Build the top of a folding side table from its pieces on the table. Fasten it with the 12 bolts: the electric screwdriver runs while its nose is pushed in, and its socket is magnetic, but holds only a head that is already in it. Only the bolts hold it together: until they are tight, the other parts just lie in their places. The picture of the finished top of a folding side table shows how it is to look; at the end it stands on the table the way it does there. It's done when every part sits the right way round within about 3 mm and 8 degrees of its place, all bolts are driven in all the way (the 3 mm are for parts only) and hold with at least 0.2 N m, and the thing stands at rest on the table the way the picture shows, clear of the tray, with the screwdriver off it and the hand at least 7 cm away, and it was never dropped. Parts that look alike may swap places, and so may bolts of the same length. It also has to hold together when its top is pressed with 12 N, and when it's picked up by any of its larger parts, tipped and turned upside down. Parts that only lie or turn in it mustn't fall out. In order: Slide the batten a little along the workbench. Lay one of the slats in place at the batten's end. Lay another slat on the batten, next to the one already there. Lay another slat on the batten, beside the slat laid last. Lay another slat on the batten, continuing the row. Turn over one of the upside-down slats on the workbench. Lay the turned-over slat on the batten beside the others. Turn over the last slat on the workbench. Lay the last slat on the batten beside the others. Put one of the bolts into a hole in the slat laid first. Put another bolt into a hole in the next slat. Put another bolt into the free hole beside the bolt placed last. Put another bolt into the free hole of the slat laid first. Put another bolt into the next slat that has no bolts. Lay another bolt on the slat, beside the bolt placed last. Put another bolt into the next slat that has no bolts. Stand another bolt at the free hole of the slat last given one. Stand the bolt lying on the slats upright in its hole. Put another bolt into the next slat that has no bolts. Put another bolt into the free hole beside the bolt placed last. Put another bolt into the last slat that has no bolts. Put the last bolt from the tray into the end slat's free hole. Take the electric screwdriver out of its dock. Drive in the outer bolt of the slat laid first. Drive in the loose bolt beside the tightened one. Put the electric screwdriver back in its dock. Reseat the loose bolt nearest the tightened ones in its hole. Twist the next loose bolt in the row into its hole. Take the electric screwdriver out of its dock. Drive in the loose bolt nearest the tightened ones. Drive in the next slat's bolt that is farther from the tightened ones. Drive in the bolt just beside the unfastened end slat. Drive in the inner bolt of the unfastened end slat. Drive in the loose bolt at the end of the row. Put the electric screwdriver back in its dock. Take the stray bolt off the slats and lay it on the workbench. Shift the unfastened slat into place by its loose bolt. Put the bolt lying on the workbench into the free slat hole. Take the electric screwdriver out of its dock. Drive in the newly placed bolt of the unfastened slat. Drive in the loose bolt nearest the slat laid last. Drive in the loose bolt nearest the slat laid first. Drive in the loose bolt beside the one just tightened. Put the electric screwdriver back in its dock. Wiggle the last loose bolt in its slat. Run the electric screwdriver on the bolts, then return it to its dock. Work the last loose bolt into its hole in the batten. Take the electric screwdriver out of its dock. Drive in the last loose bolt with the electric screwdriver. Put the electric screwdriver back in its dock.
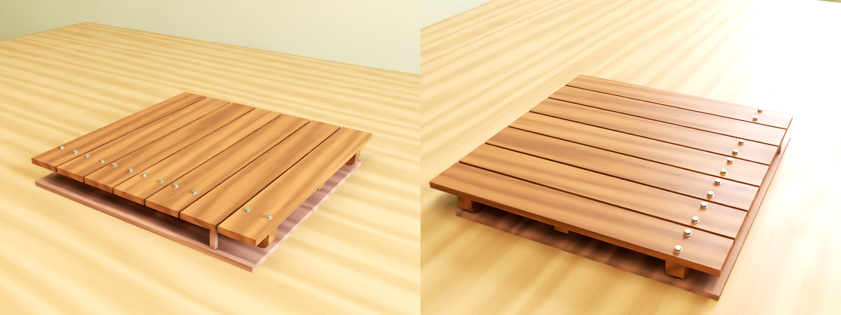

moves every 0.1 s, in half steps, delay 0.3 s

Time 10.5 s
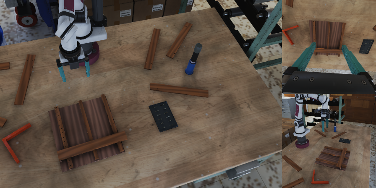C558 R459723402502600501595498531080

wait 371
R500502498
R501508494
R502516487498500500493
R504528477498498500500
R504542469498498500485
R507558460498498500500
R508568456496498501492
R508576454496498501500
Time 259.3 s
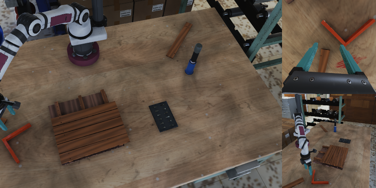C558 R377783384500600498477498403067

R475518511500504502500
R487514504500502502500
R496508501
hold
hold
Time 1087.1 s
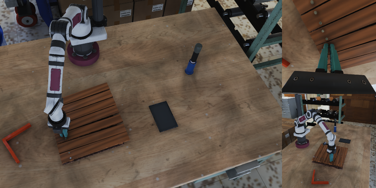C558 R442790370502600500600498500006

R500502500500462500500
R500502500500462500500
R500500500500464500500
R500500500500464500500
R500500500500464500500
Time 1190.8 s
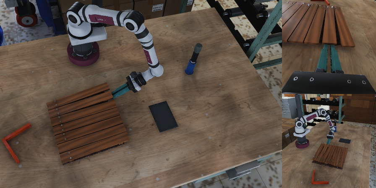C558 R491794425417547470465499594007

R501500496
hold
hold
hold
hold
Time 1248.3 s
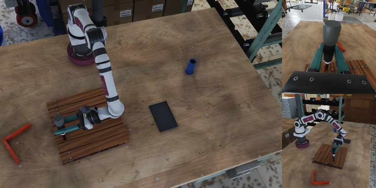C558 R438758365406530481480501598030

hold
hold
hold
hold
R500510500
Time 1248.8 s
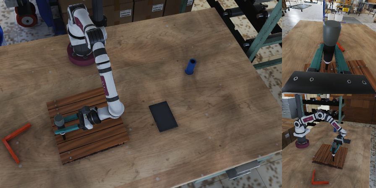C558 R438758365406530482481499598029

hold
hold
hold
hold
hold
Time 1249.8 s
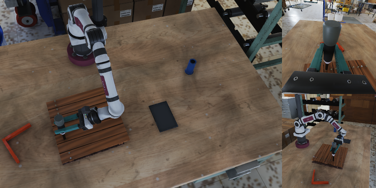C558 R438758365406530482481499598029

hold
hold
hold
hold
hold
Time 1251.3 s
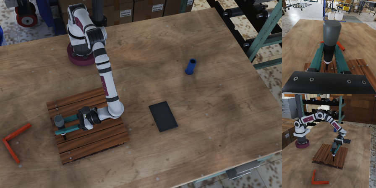C558 R438759365407531482480499598029

hold
hold
R498506500
hold
hold
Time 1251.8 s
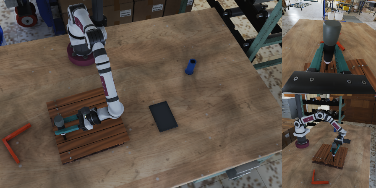C558 R438759365407532482481499598029

hold
hold
hold
hold
hold
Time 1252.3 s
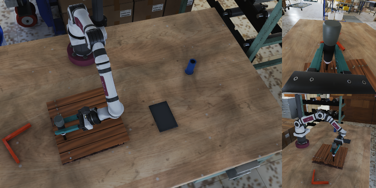C558 R438759365407532482481499598029

hold
hold
hold
hold
hold
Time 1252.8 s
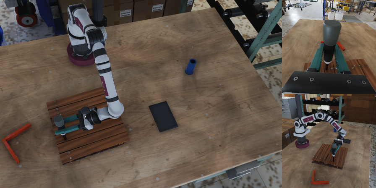C558 R438759365407532482481499598029

hold
hold
R498506500
hold
hold
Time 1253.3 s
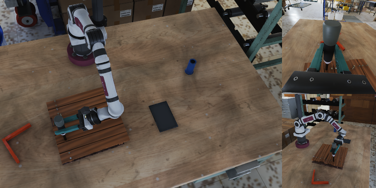C558 R438759365407532482481499598029

hold
hold
hold
hold
hold
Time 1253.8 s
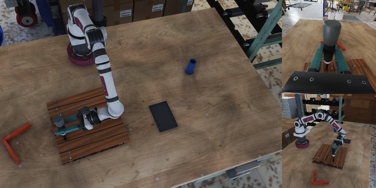C558 R438760365407532482481500598029

hold
hold
hold
hold
hold
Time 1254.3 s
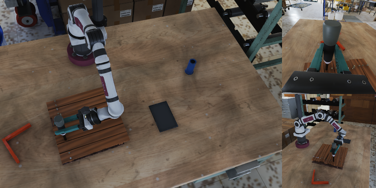C558 R438760365407532482481500598029

R500504500
hold
hold
hold
hold
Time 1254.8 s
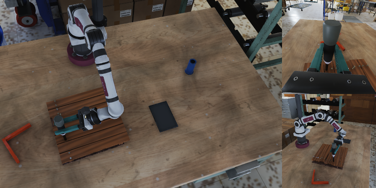C558 R438760365407531482481500598029

hold
hold
hold
hold
hold
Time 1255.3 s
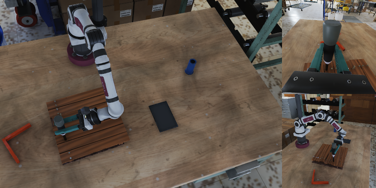C558 R438760365407531482481500598029

hold
hold
hold
hold
hold
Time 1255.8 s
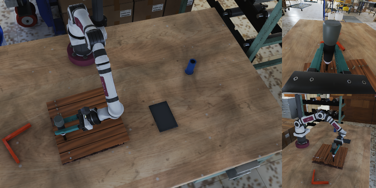C558 R438760365407531482481500598029

hold
hold
hold
hold
hold
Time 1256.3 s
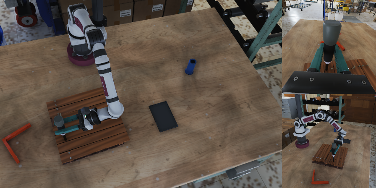C558 R438760365407531482481500598029

hold
hold
hold
hold
hold
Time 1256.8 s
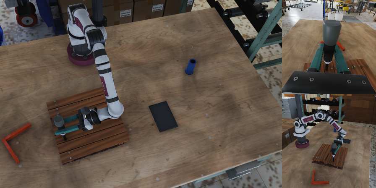C558 R438760365407531482481500598029

hold
hold
hold
hold
hold
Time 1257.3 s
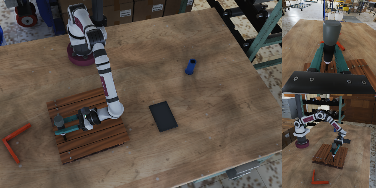C558 R438760365407531482481500598029

hold
hold
hold
hold
hold
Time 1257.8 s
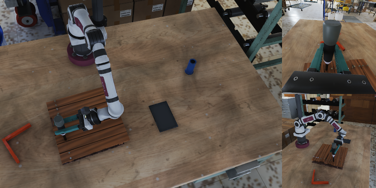C558 R438760365407531482481500598029

hold
hold
hold
hold
hold
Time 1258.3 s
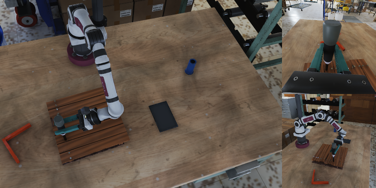C558 R438760365407531482481500598029

hold
hold
hold
hold
hold
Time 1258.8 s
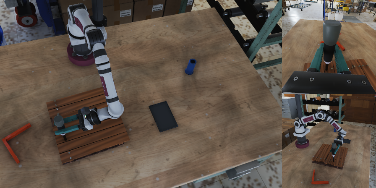C558 R438760365407531482481500598029

hold
hold
hold
hold
hold
hold
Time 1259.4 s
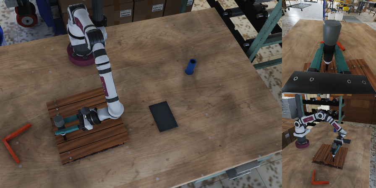C558 R438760365407531482481500598029

hold
hold
hold
hold
hold
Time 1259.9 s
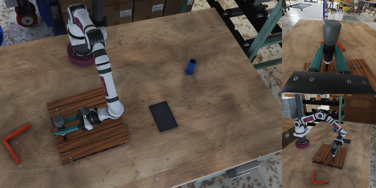C558 R438760365407531482481500598029

hold
hold
hold
hold
R500500500
R500496498
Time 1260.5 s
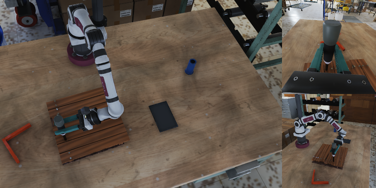C558 R438760365407531482481500598029

R500496498
R500496500
R500496498498496498500
R502496498498490500500
R502494498498492500500
hold
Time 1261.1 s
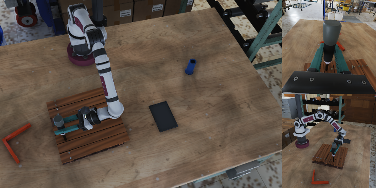C558 R438759365407531481480500598029

R500494498
R500494500
hold
hold
hold
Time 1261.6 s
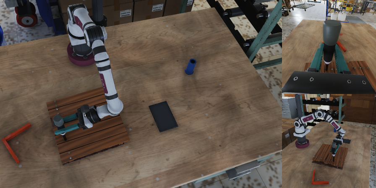C558 R438758364408531477476501597029

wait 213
R500494500
R500490500
R500484500
R500478500
R497482507
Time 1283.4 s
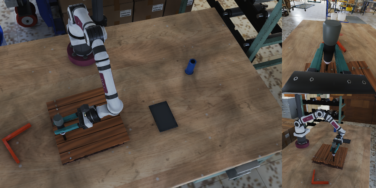C558 R438757364408531477476501597029

R495492515500502500500
R490498532
R482498548500504500500
R479498555502506502500
R479500553502508502500
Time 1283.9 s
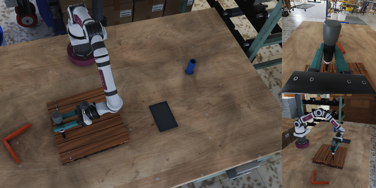C558 R437754367408532478477501597029

R485500541502506500500
R489500530
R495500517
R497498507500502500500
hold
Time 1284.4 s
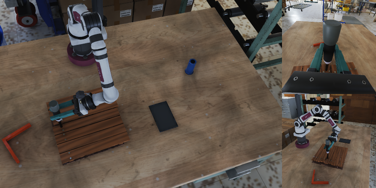C558 R432754379407532481480500598029

hold
R502500500
hold
hold
hold
hold
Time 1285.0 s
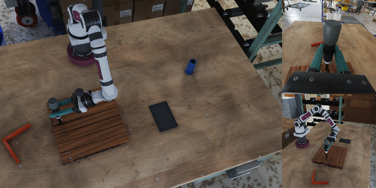C558 R432754381407532482481500598029

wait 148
R500500500
R500504500
R502508502
R502512502
R500514502
R500512500
R500508500
R500506500
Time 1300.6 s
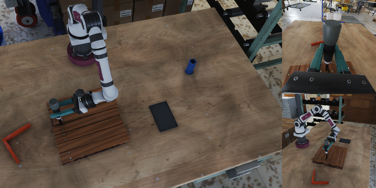C558 R432756381407531482481500598029

R500508500
R500508500
R500508500
R500506502
hold
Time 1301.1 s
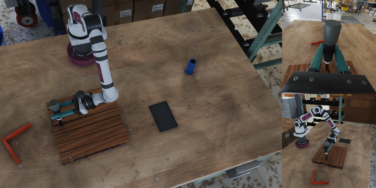C558 R432758381407531482481499598029

R502504500
hold
hold
hold
hold
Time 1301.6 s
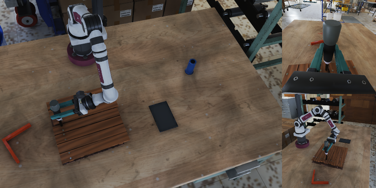C558 R432758381407531482481499598029

hold
R500506500
hold
hold
hold
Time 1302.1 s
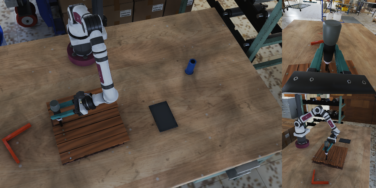C558 R432758381407531482481499598029

hold
hold
hold
hold
hold
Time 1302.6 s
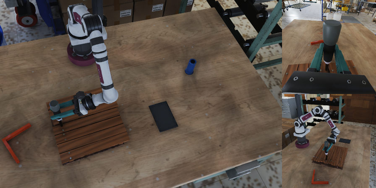C558 R432759381407531482481499598029

R502506500
hold
hold
hold
hold
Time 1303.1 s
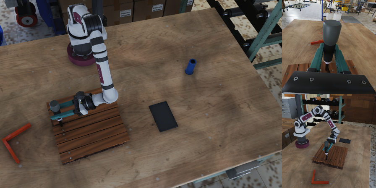C558 R432759381406530482481499598029

hold
R500506500
hold
hold
hold
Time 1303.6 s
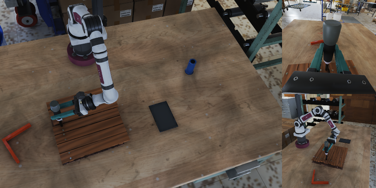C558 R432759381406531482481499598029

hold
hold
hold
R500504498
hold
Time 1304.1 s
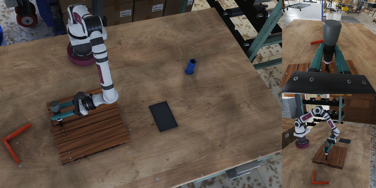C558 R432759381407531482481499598029

hold
hold
R502504500
hold
hold
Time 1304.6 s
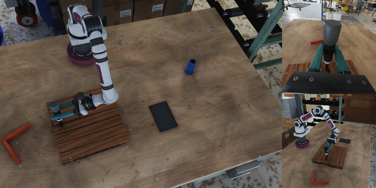C558 R432759381407531482481499598029

R500504500
hold
hold
hold
hold
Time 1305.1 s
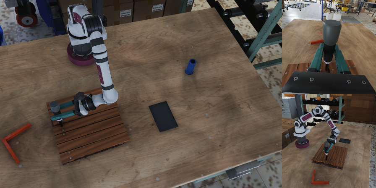C558 R432760381407531482481499598029

hold
R500504500
R502506500
hold
hold
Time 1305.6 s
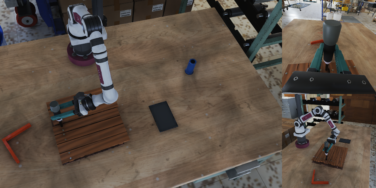C558 R432760381407531481480499598029

hold
hold
hold
hold
hold
hold
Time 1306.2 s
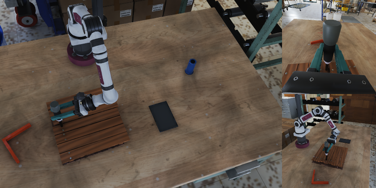C558 R432760381407531482481499598029

hold
hold
hold
hold
hold
hold
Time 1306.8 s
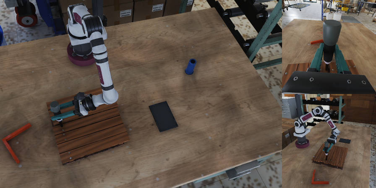C558 R432760381407531482481499598029

hold
hold
hold
hold
hold
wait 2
